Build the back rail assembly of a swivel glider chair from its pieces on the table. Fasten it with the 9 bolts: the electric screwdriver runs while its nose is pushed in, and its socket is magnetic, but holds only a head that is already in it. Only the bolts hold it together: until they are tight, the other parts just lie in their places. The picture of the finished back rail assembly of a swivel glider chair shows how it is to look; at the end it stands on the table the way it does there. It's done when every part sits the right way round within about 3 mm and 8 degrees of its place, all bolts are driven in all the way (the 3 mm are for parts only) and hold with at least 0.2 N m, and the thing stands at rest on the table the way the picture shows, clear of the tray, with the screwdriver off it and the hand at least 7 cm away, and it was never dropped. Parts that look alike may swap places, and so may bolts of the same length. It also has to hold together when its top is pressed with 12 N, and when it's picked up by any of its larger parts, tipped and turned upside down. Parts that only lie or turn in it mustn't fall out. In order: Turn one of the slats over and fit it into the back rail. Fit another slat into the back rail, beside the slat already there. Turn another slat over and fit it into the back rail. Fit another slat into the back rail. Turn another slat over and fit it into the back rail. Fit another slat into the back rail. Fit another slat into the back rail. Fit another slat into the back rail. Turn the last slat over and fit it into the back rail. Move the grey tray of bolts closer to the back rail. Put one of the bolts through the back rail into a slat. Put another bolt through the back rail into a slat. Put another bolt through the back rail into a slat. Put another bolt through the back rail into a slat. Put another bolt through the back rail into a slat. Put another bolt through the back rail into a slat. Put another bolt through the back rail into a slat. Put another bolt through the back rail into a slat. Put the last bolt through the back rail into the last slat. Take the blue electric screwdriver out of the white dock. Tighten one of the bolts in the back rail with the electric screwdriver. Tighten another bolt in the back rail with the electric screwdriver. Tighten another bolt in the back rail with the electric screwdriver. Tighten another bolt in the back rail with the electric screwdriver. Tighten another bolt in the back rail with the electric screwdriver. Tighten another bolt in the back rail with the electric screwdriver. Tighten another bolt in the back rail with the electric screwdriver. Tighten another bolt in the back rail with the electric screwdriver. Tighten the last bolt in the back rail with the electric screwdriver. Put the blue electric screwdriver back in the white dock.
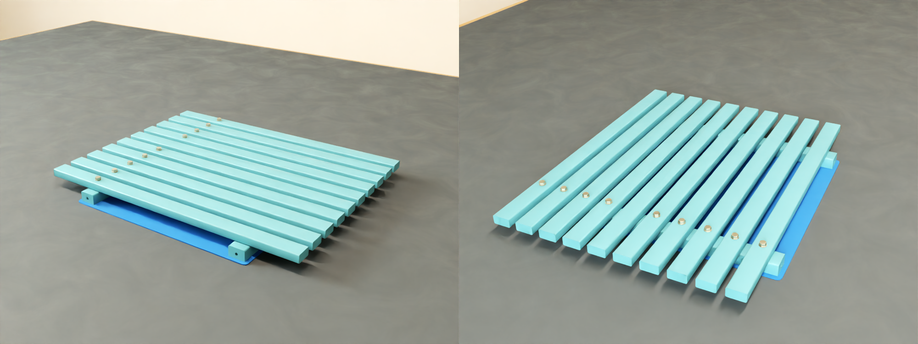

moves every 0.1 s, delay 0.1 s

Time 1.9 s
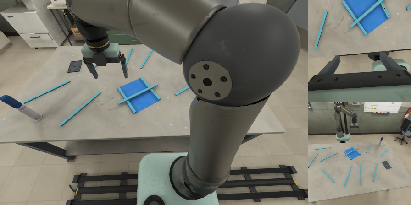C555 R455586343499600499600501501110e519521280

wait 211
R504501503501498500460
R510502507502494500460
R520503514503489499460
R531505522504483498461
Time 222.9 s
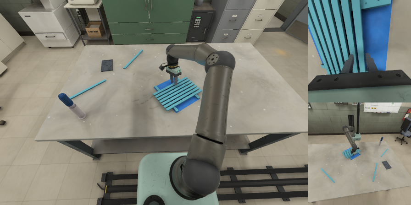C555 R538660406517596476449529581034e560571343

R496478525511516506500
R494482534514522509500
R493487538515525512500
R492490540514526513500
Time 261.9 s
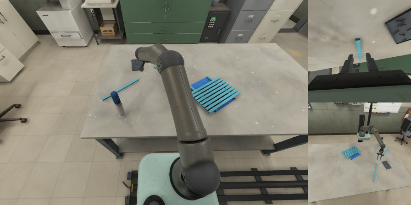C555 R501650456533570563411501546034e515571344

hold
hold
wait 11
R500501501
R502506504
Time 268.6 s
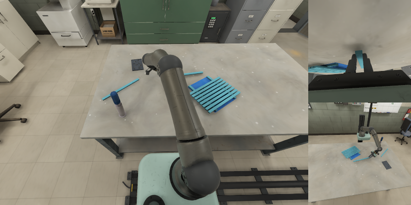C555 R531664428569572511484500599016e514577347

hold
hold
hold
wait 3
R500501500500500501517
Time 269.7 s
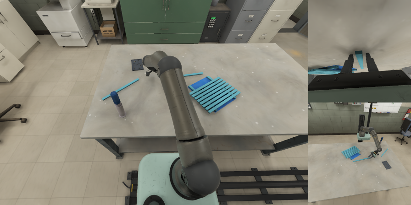C555 R531666428569571511484500599033e514578347

R514498502498500510500
R524498505497500518500
R533499506495500525500
R538500507495500528500
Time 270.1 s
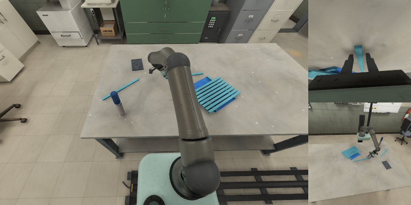C555 R537665429557581509484500599033e524574347

R540501508496500527500
R542501508496500524500
R543502507496500521500
R543503507497500517500
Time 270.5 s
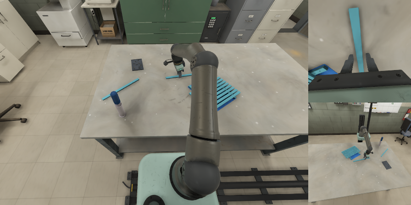C555 R554665432522597503484500599033e550574347

R535504506498500512500
R523506504498500508500
R512505502499500505500
R504504500
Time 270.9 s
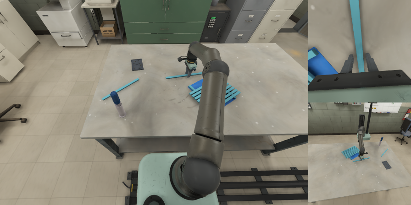C555 R569667434503600499484501599033e563585348

hold
R500501500
hold
hold
hold
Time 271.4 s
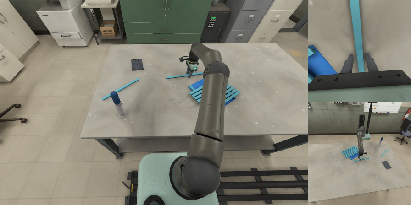C555 R570668434501600499484501599033e564586348

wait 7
R500500500500500500466
hold
R500501500
hold
hold
hold
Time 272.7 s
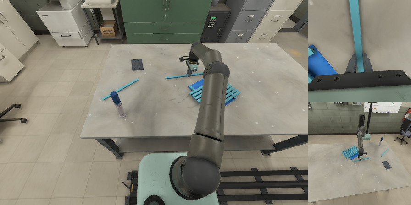C555 R570668434501600499484501599016e564586348

R500500500
R500496500
R500491499
R503483497500498500500
R509478494500495500500
R518479487500490500500
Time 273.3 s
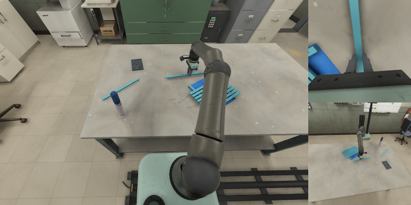C555 R571664434501600499482501598016e565584347

R526484481500486500500
R534489477500483501500
R538494476500481501500
R538499475500482500500e529488479
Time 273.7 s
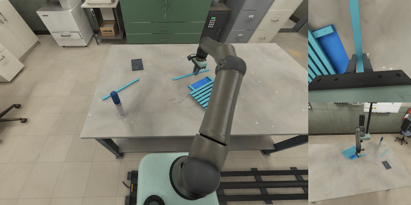C555 R582657426501600500463500593016e573574340

R534502477500484500500
R525504483500487500500
R515503489500492500500
R506501495500496500500
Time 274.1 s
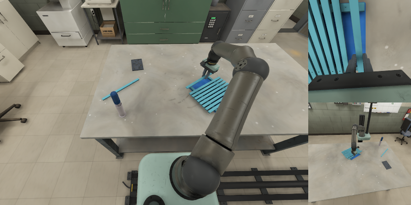C555 R596658417501600501441500581016e583570332

R502500498
hold
hold
hold
hold
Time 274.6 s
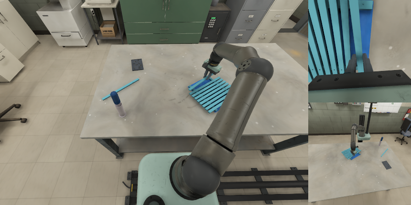C555 R598658415501600501439500579016e584570331

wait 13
R500502500
R499508500501500498500
R499512501502500497500
R500511501
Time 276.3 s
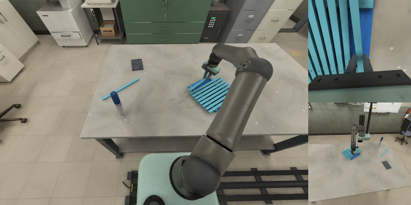C555 R598660415503600502439500579016e584570331

R500508500
R499506500
R498504500
R498503500
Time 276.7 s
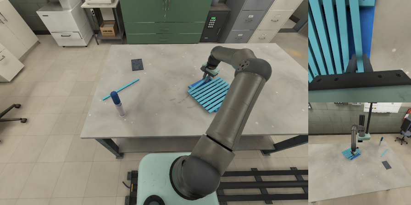C555 R598664416503600502439500579016e584571331

R499503500
R500503500
R500504500
R500504500
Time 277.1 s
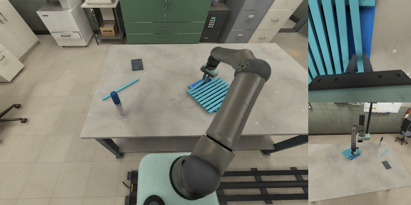C555 R598665415503600502439500579016e584571332

R500504500
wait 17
R500502500
R500501501500500499515
R500500501500500499514
hold
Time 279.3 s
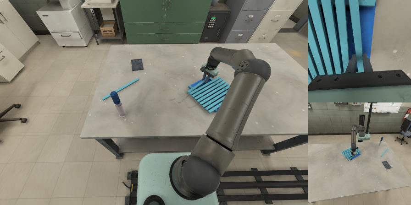C555 R598665416503600502439501579025e584572332

hold
hold
R500499499498502499500
R500498499493503496500
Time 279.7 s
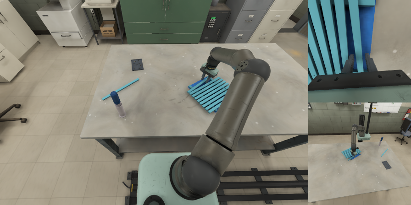C555 R598665416504600502439501579030e584571332

R500497500488505493500
R500497500485506492500
R501497498487506492500
R502498497490504494500
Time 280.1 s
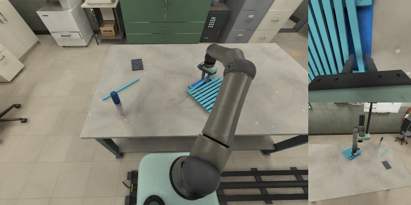C555 R598663415512598486445518581030e577578339

R503498495494502497500
R503500494
R504500493
R504501494
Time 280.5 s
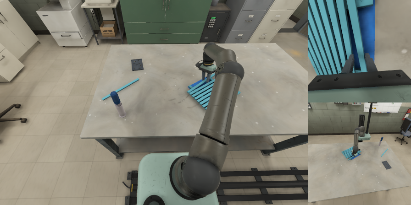C555 R599663413516596476449529581030e574581342

R504500495
hold
R501500499
hold
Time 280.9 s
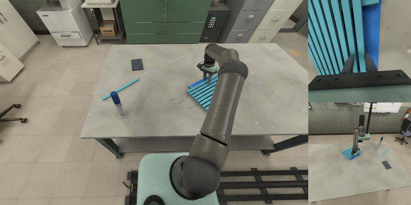C555 R600662411516596476449529581030e575579341

R500500500
R499500501
hold
R499500501
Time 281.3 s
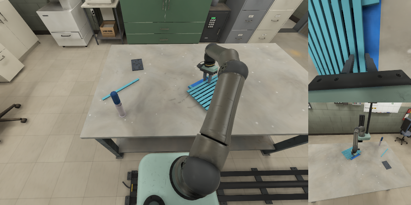C555 R600663411516596476449529581030e575580341

hold
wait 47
R500497500
R500491500500500499504
R494485501
